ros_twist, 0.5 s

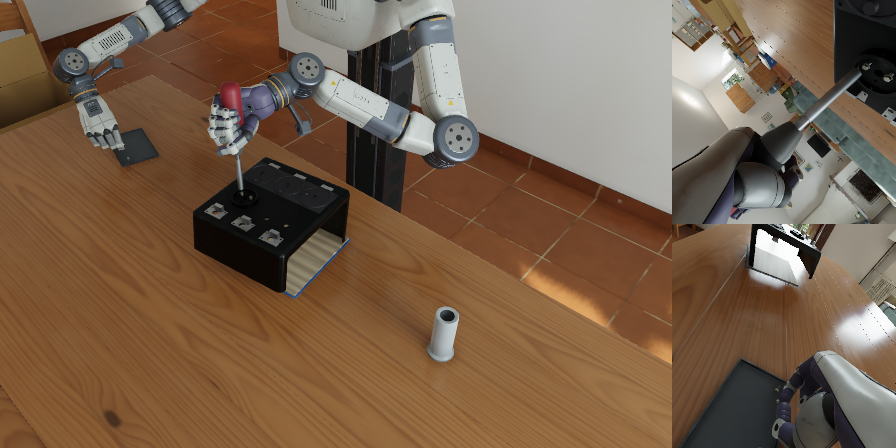R 546 -310 787, -16 6 -99, 32 95 0, 0, tips 17 39 106, 19 51 108, 6 45 63, -10 43 56, -22 42 51. L 592 203 1047, 86 50 -5, -48 85 20, 0, tips 36 -60 105, 19 -34 73, 5 -35 74, -8 -28 70, -20 -27 69. Base. Camera 1078 919 1611, -55 -50 -66, -67 74 0

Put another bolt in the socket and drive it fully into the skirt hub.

right_twist: {linear: {x: 0.000, y: 0.005, z: 0.006}, angular: {x: 0.04, y: 0.01, z: -0.02}}
right_gripper: {position: 0.000}
right_thumb: {thumb_x: 0.000, thumb_y: 0.000, thumb_z: 0.000}
right_index: {index_x: 0.001, index_y: -0.002, index_z: -0.001}
right_middle: {middle_x: 0.000, middle_y: 0.000, middle_z: 0.000}
right_ring: {ring_x: 0.000, ring_y: 0.000, ring_z: 0.000}
right_little: {little_x: 0.000, little_y: 0.000, little_z: 0.000}
left_twist: {linear: {x: -0.001, y: -0.007, z: 0.002}, angular: {x: 0.00, y: 0.00, z: -0.02}}
left_gripper: {position: 0.000}
left_thumb: {thumb_x: 0.002, thumb_y: -0.002, thumb_z: -0.001}
left_index: {index_x: 0.000, index_y: 0.000, index_z: 0.000}
left_middle: {middle_x: 0.000, middle_y: 0.000, middle_z: 0.000}
left_ring: {ring_x: 0.000, ring_y: 0.000, ring_z: 0.000}
left_little: {little_x: 0.001, little_y: -0.002, little_z: 0.000}
cmd_vel: {linear: {x: 0.000, y: 0.000}, angular: {z: 0.000}}
